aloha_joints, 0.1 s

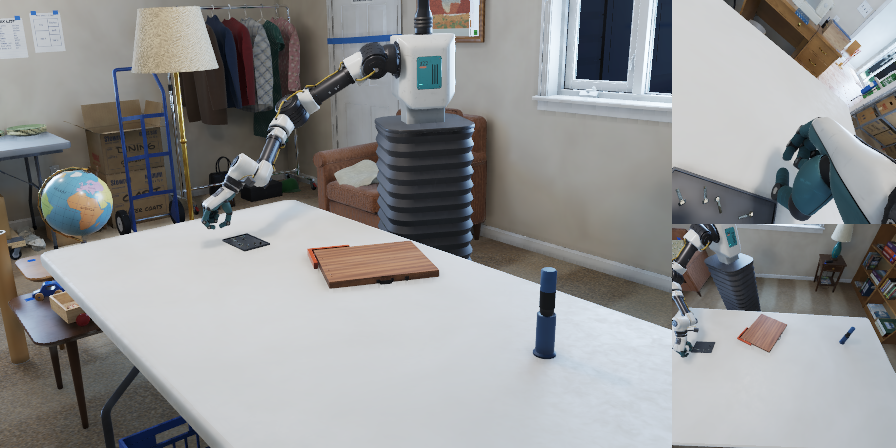R joints -25 60 65 23 -34 79, 233 -754 55, 1 -4 -100, 38 -92 4, 3, tips 17 34 106, 18 60 108, 6 43 74, -10 40 66, -22 39 60. Torso joints 420. Base. Camera 2347 -584 692, -95 10 -29, 12 99 -4
[-0.443, 1.052, 1.141, 0.406, -0.586, 1.384, 0.03, 0.017, 0.034, 0.106, 0.018, 0.060, 0.108, 0.006, 0.043, 0.074, -0.010, 0.040, 0.066, -0.022, 0.039, 0.060, 0.420, 0.000, 0.000, 0.000]

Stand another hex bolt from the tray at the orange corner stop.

[-0.699, 1.125, 1.256, 0.272, -0.415, 1.598, 0.03, 0.017, 0.034, 0.106, 0.018, 0.060, 0.108, 0.006, 0.043, 0.074, -0.010, 0.040, 0.065, -0.021, 0.039, 0.060, 0.420, 0.000, 0.000, 0.000]
